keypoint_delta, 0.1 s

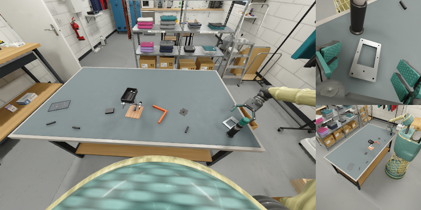R 579 616 446, -62 71 -34, -49 0 87, 109. Base. Head 3 48. Camera 679, 0 74 67, 100 0 0

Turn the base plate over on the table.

R492507496495501512508502489
